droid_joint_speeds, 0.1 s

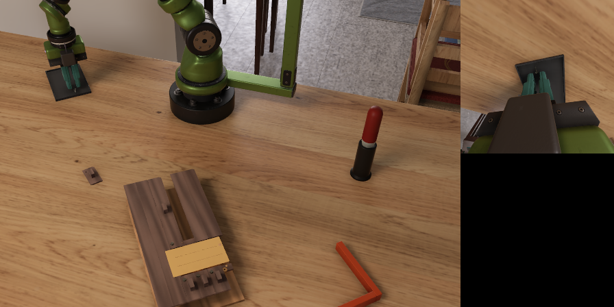R joints 57 29 -31 120 13 43 -156, 42 -354 26, 0 0 -100, 65 -76 0, 12. Camera 1050 395 856, -70 -21 -68, -29 96 1

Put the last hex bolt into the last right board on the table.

[0.04, 0.02, 0.06, 0.03, 0.04, -0.08, -0.09, 0.87]
